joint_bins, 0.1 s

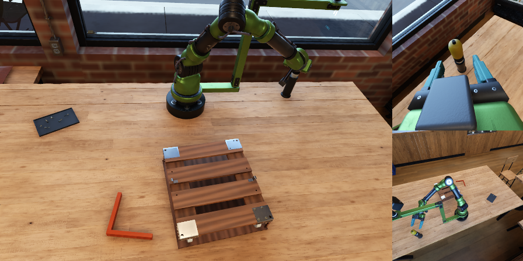R joints -23 32 61 112 33 40 -112, -23 468 195, -65 51 -57, 61 79 1, 70. Camera 837 -120 778, -66 14 -74, 12 99 8

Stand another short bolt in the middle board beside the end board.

129 127 128 128 128 129 128 190
